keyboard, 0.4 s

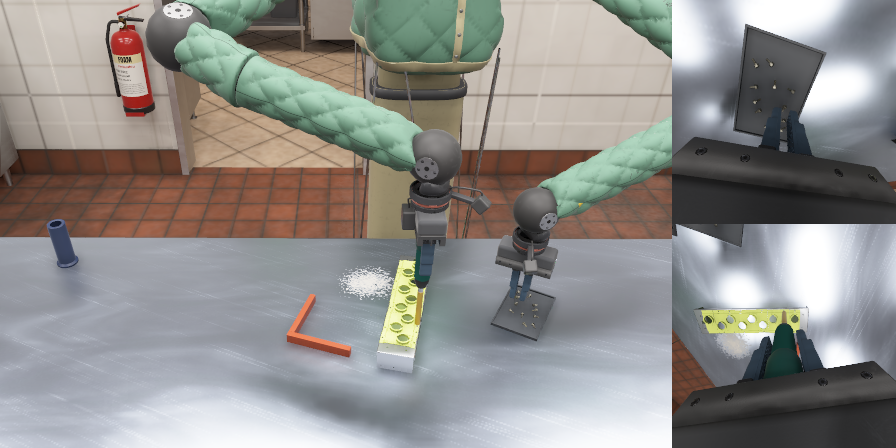R 155 661 855, 1 100 0, -2 0 -100, 34. L 383 843 982, 0 100 0, -89 0 46, 10. Base. Camera 877, 0 56 83, 100 0 0

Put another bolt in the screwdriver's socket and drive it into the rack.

R> x34 L> d1 f2 w1 e1
